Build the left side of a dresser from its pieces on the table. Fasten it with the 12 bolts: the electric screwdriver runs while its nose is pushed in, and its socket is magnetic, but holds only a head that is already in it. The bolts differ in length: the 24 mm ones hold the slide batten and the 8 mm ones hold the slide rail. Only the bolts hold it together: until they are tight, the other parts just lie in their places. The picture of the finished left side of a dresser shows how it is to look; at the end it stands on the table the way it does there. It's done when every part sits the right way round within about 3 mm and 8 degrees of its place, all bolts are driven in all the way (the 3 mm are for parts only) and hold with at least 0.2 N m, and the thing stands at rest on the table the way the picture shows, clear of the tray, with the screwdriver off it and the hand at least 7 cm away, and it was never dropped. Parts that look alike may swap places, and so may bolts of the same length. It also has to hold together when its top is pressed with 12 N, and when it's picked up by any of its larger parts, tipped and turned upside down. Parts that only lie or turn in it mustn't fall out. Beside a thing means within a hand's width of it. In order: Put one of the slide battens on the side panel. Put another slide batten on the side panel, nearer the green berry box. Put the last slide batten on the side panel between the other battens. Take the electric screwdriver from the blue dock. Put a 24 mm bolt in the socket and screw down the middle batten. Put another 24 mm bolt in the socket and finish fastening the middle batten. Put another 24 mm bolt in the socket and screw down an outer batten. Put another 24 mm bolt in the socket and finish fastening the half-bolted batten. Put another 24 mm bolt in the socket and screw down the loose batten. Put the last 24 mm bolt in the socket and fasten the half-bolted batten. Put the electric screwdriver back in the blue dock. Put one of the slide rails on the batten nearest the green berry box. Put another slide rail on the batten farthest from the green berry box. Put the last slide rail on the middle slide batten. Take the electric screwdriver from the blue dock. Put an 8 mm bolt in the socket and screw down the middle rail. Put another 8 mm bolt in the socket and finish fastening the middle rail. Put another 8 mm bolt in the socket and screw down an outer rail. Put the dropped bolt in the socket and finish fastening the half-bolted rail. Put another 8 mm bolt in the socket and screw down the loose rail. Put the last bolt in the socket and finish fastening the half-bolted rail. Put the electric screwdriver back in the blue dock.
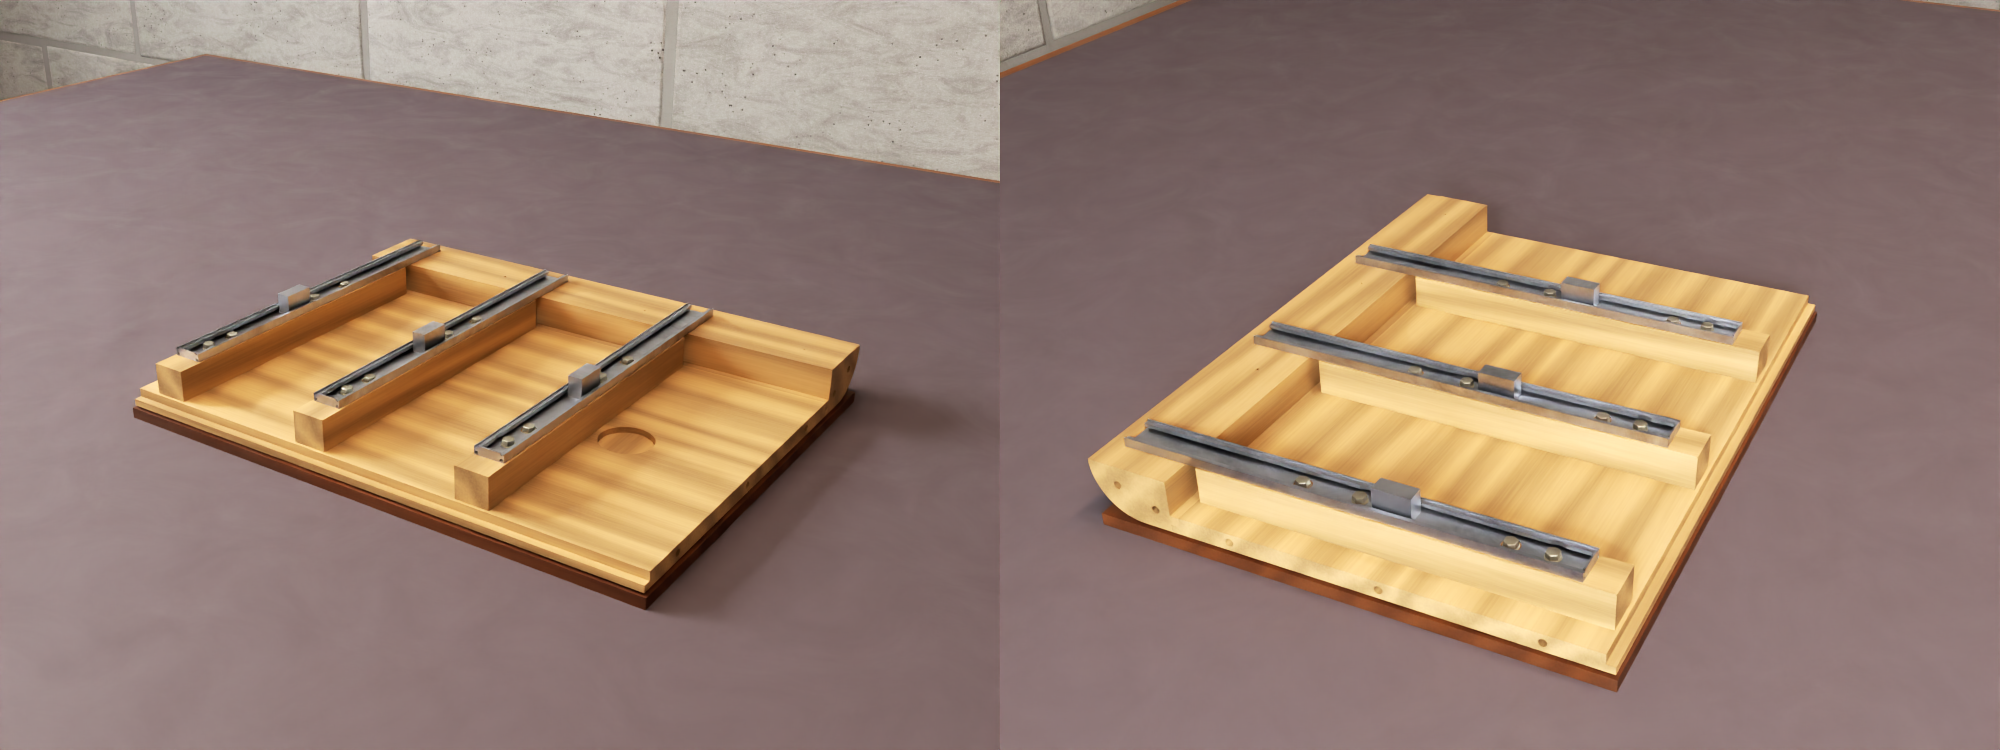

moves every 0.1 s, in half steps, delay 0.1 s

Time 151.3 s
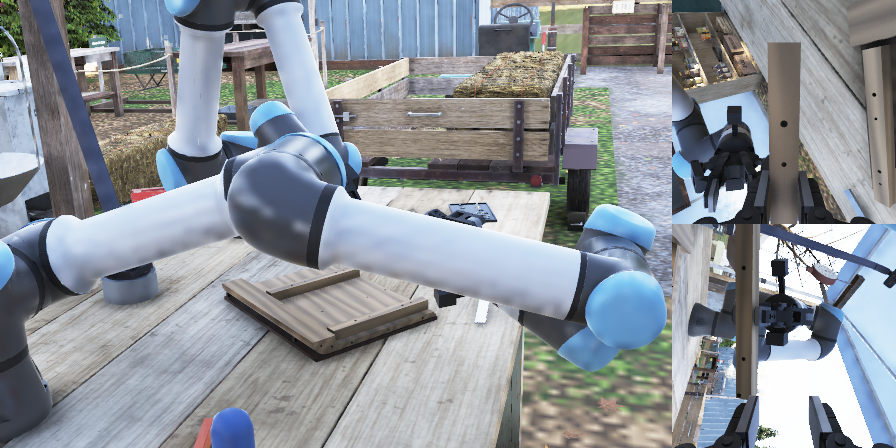C517 R528589511444471578495408462036 L502596527549557434485580558018

L472560556551490547500
L472560556551490547500
R500500500 L474560558553490546500
L474554554549490545500
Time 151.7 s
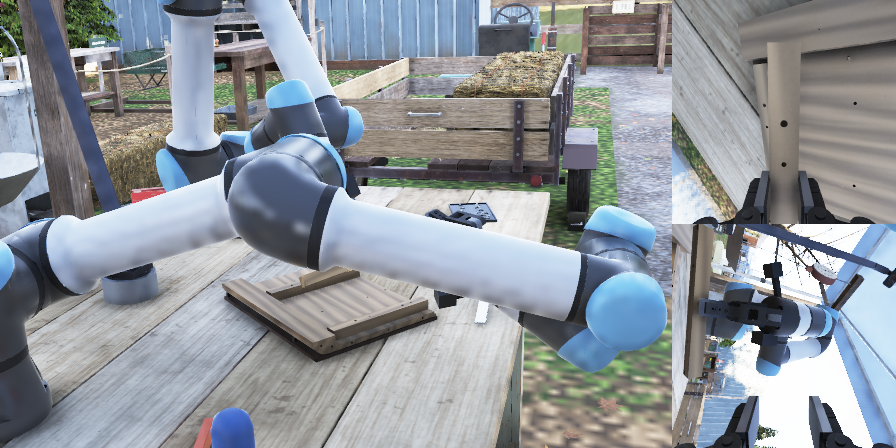C517 R528589511444471578495408462036 L496610539528590466458544580018

L473548550545490541500
L479538540536494532500
L486528525526496522500
L493516513515498513500
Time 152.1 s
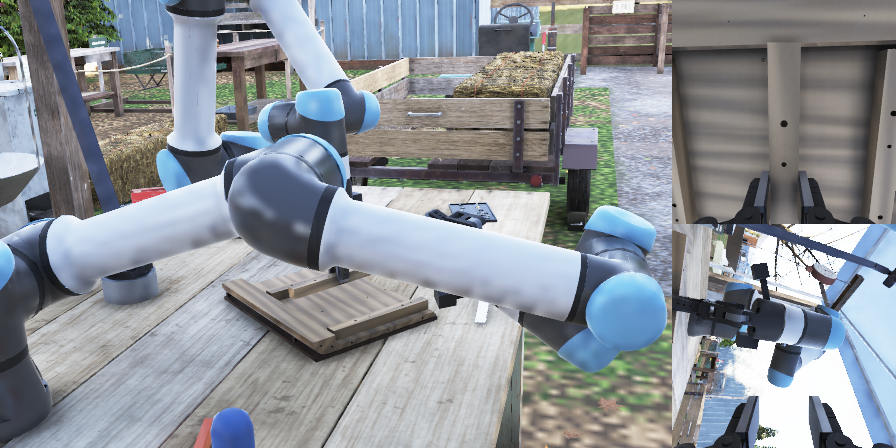C517 R528589511444471578495408462036 L491619549504600495447506584018

L496506506506498506500
hold
hold
hold
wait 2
